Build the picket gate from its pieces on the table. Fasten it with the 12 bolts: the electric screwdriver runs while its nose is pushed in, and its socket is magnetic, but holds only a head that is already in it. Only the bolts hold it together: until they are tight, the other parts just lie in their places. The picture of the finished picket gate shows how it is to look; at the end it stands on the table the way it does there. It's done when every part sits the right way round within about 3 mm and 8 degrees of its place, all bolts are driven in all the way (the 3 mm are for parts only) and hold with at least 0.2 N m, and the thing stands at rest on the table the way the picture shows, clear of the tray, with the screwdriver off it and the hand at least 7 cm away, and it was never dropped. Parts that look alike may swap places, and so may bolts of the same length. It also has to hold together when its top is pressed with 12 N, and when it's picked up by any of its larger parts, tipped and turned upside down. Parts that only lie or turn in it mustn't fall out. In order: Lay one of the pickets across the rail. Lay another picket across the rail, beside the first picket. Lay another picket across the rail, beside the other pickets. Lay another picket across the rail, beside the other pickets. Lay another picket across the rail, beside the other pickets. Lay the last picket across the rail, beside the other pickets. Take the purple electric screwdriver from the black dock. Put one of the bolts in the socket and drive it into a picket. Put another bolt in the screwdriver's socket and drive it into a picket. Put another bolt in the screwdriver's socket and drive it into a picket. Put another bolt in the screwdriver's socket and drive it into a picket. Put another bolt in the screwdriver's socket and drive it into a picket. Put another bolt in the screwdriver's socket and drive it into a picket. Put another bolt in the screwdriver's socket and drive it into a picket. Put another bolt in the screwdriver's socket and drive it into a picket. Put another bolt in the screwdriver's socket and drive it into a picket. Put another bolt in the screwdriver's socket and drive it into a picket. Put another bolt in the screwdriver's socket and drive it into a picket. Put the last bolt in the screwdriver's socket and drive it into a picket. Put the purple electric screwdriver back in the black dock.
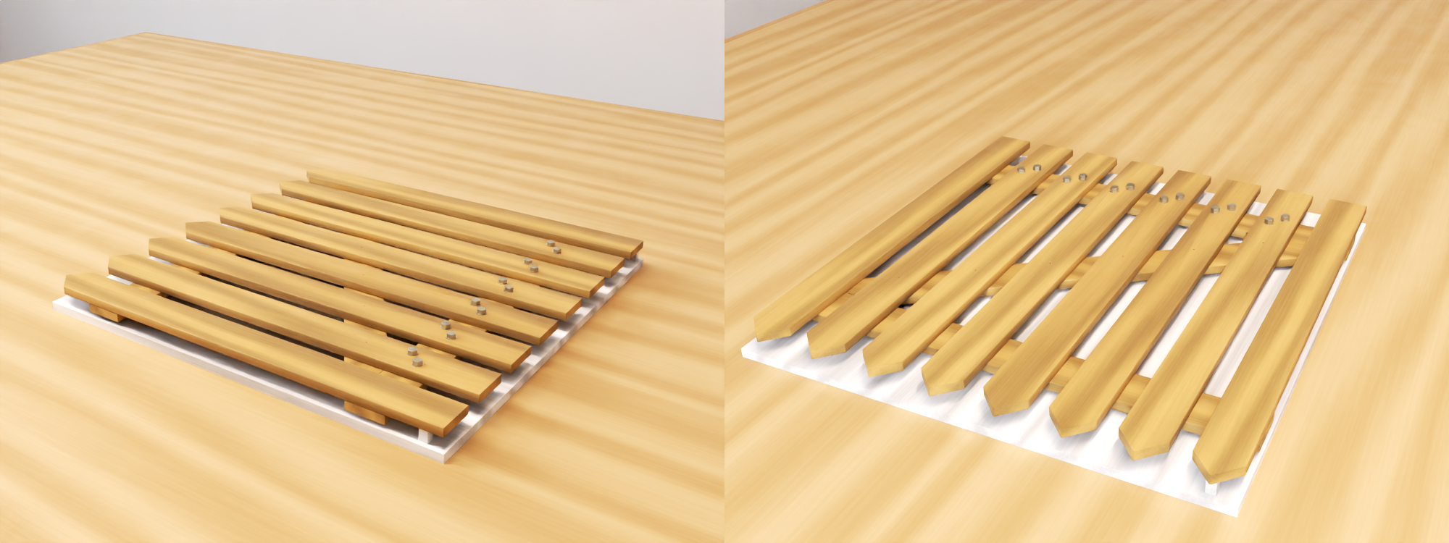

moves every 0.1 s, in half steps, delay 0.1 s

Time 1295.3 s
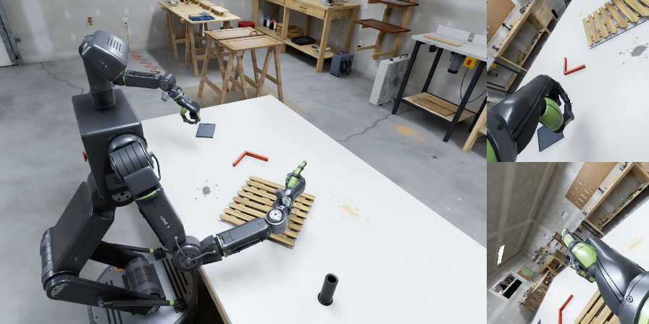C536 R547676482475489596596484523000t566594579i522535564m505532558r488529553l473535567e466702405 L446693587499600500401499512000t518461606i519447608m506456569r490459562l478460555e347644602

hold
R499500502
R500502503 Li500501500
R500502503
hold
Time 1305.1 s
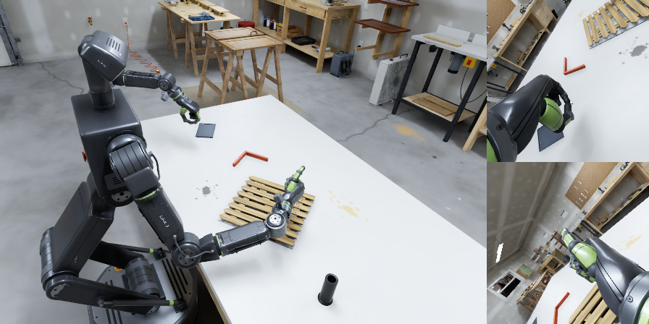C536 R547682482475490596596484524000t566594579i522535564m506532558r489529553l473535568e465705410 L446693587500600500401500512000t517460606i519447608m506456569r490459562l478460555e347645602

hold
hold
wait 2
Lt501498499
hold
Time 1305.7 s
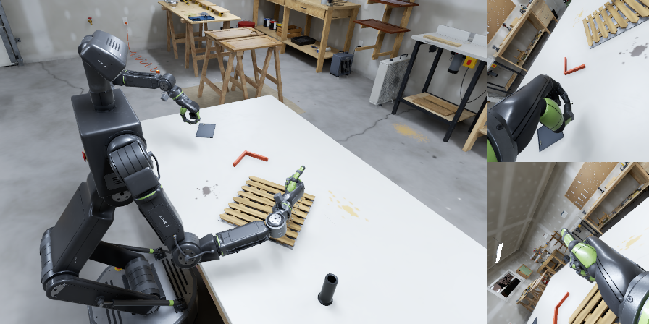C536 R547682482475490596596484524000t566594579i522535564m506532558r489529553l473535568e465705410 L446693587500600500401500512000t517460606i519447608m506456569r490459562l478460555e347645602

hold
hold
hold
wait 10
R500502497
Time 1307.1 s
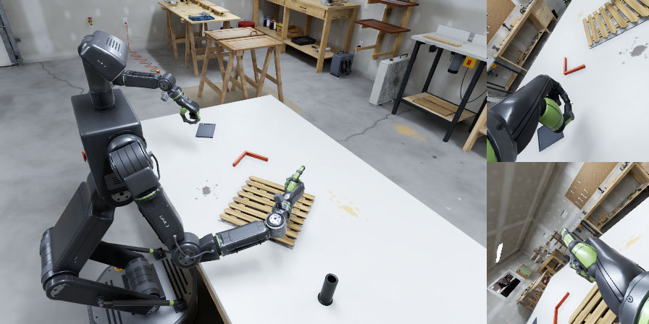C536 R547682482475490596596484524000t566594579i522535564m506532558r489529553l473535568e465705410 L446693587500600500401500512000t518460606i519447608m506456569r490459562l478460555e347645602

R501478496
R501462496
R501466496
R497484497
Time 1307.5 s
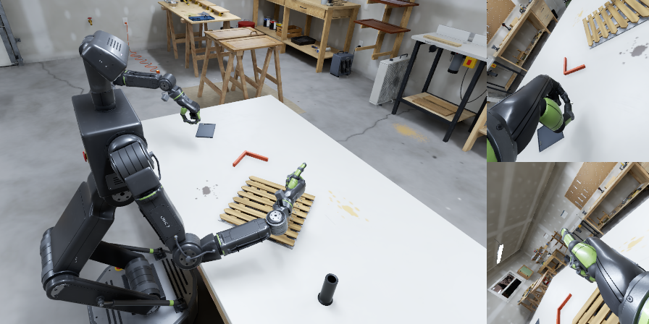C536 R548677482475489596596484523000t566595579i522535564m506532558r488529553l473535568e466704409 L446694587499600500401499512000t518460606i519447608m506456569r490459562l478460555e347645602

hold
hold
hold
hold
hold
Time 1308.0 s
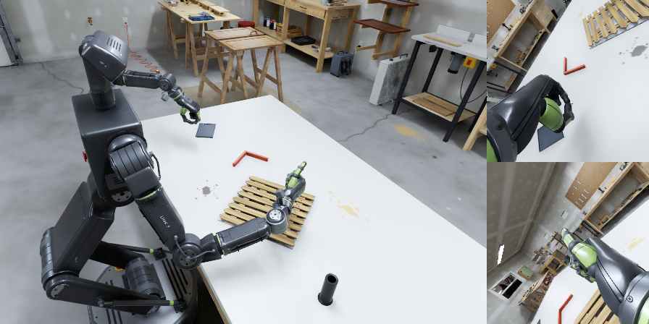C536 R548677482475489596596484523000t566595579i522535564m506532558r488529553l473535568e466704409 L446693587499600500401499512000t518460606i519447608m506456569r490459562l478460555e347645602

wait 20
Lt500499499
hold
hold
Lt500498499
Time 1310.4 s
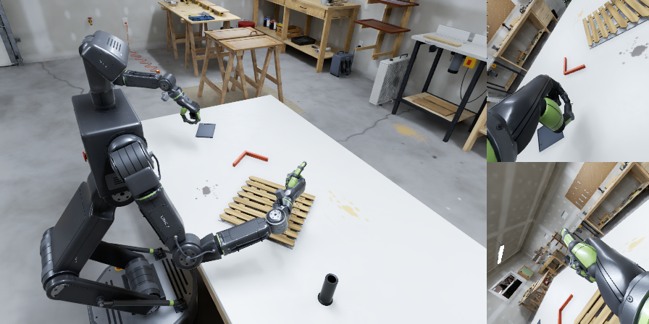C536 R548677482475489596596484523000t566595579i522535564m506532558r488529553l473535568e466704409 L446693587499600500401499512000t518461606i519448608m506456569r490459562l478460555e347645602

hold
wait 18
R498496499
R496492502 L504498498496502499500
R492486506 L513498497490506500500
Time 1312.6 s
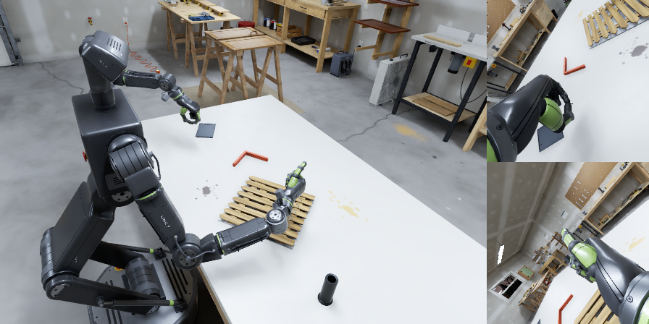C536 R548677482475489596596484523000t566595579i522535564m506532558r488529553l473535568e466704409 L446694587499600500401499512000t518461606i519448608m506456569r490459562l478460555e347645602

R486480517498496499500 L524498496481512498500
R478474526500494500500 L532500493474514497500
R473472532500494500500 L538500492468514497500
R468472536498492499500e505494494 L540500492466514498500
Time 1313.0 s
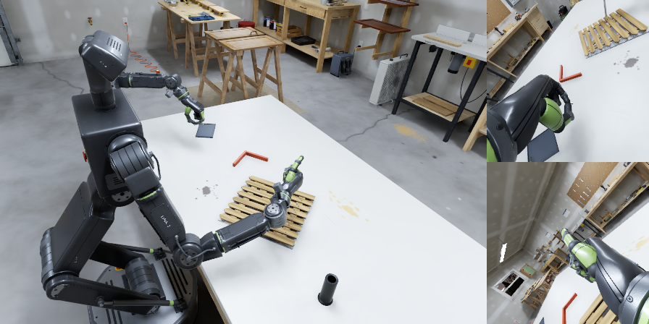C536 R544673486472488595595484526000t566595579i522535564m506532558r488529553l473535568e466704409 L452694586500599484402503520000t518461606i519448608m506456569r490459562l478460555e352649603

R467470537498492499500 L543500491463512498500
R470470537500492500500 L544500490463508501500
R470472537500492500500 L543502489463502501500
R468474536498492499500 L541502487463496501500
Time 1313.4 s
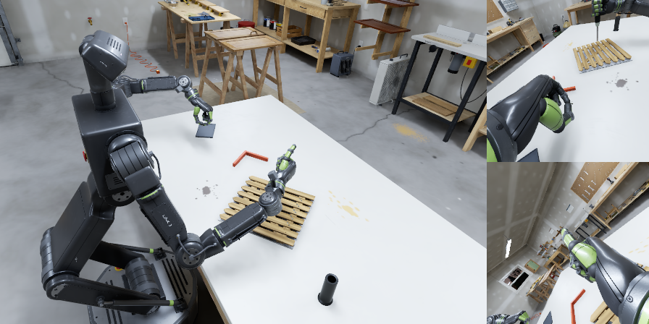C536 R538667495466489594594485532000t566595579i522535564m506532558r488529553l473535568e467703408 L462694583498591458404510526000t518461606i519448608m506456569r490459562l478460555e363658604

R468472536498492499500 L540502489463492501500
R468472536500494500500 L539502488466488501500
R468472539500494500500 L534504487469482500500
R468472539498492499500 L531504487470478499500
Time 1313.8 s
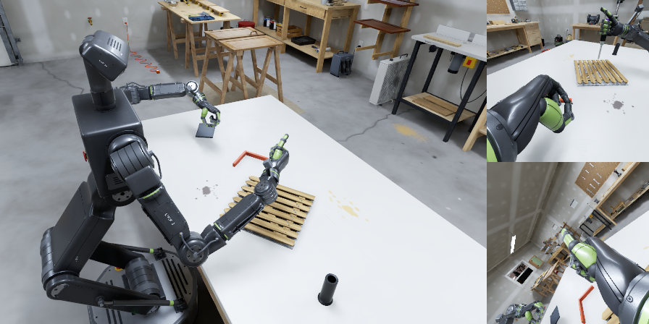C536 R531662503462488592592485537000t566595579i522535564m506532558r488529553l473535568e469702410 L471694580502576435402516515000t518461606i519448608m506456569r490459562l478460555e372666602

R470472537498492499500 L529502487471476497500
R470472537500492500500 L525502485473474498500
R470472537500492500500e520490511 L523504485474472497500
R470472537498492499500 L520504485477470497500
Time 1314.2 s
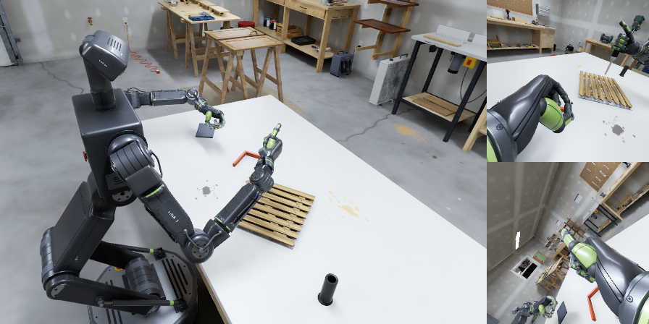C536 R524657512456488589589485542000t566595579i522535564m506532558r488529553l473535568e472701412 L478694577516561422402518494000t518461606i519448608m507456569r490459562l478460555e372671600

R471474536498492499500 L518504484477470497500
R470472537500492500500 L515502484478468495500e479510494
R468472539500494500500 L515504484479468494500
R468470539498494499500 L514504483479468494500
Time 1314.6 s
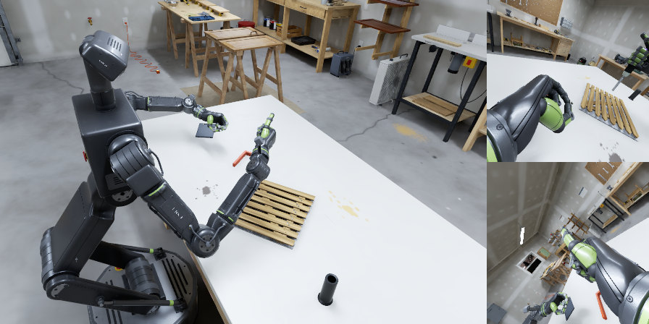C536 R518651520451488586587485547000t566595579i522535564m506532558r488529553l473535568e476699415 L483695574536547419407518469000t518461606i519448608m506456569r490459562l478460555e368674598

R470472537498492499500 L514504480479468494500
R470472537500492500500 L512504479482468493500
R467474537500492500500 L512504479484466492500
R468472536498494499500 L512504479484466492500
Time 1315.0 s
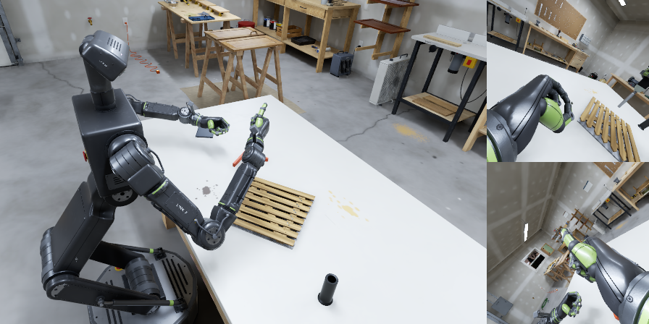C536 R510645529445488583583485553000t566595579i522535564m506532558r488529553l473535568e481696422 L487696570559532426420515442000t518461606i519448608m506456569r490459562l478460555e364677596

R470470537498494499500 L512502479483466489500
R471472536498492499500 L512502479483466489500
R470472537498492499500 L512506476485468490500
R470472537500492500500 L513506475486468489500
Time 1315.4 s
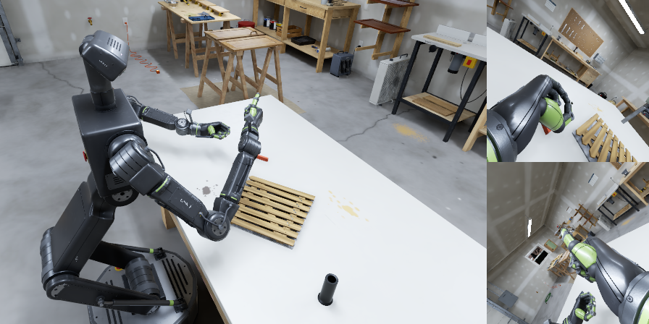C536 R503640538441489580580485558000t566595579i522535564m506532558r488529553l473535568e485694429 L491697566578518440438512423000t518461606i519448608m506456569r490459562l478460555e367679595

R470472537500492500500 L513506472485468487500
R471472536498494499500 L513504469486468486500e523570449
R468472536498494499500 L512504466486468483500
R468472536500492500500 L514506465486468483500
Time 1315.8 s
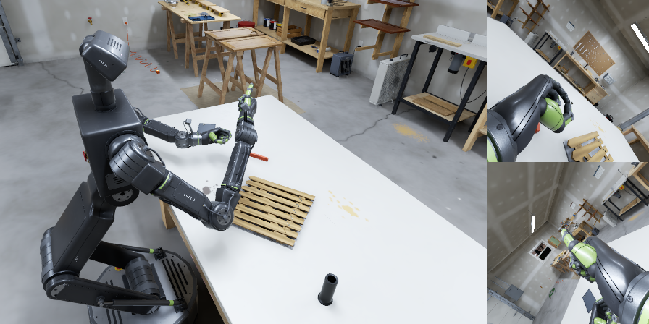C536 R498635545437489577578485561000t566595579i522535564m506532558r488529553l473535568e486692436 L494698562590506456456509411000t518461606i519448608m506456569r490459562l478460555e371689589

R470472537500492500500 L516508461485468480500
R471472536500492497500 L517510457487470479500
R471474536500494497500 L517510454488474477500
R473476532500494500500e507480532 L516508456489478478500
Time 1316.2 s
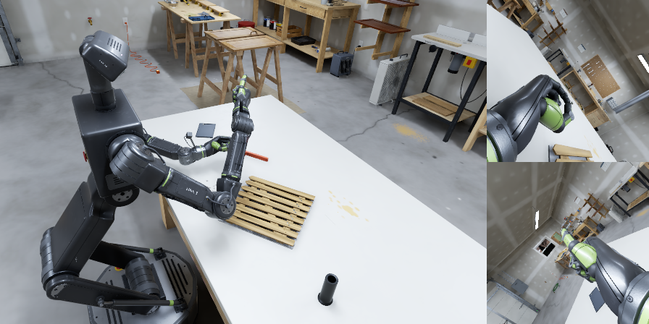C536 R491630553432489573574484566000t566595579i522535564m506532558r488529553l473535568e488689445 L498700555597488478478504402000t518461606i519448608m506456569r490459562l478460555e378704572

R477480525 L512508463491484482500
R486484514498498499500e511482509 L507504475495490488500
R492492506498498499500 L503500487498496493500
hold
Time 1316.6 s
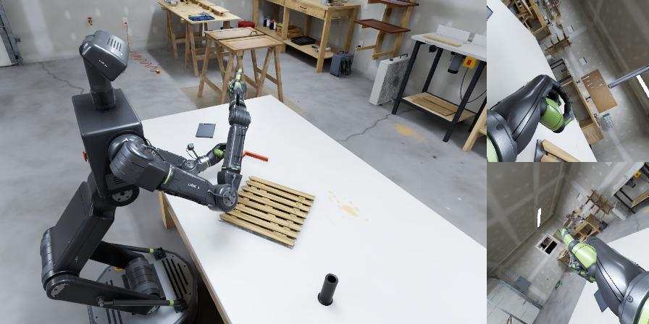C536 R487627558430489571572485568000t566595579i522535564m506532558r488529553l473535568e489685450 L500701549596476489489501401000t518460606i519448608m506456569r490459562l478460555e385710559

L498498499
hold
hold
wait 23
R498500499498502499500
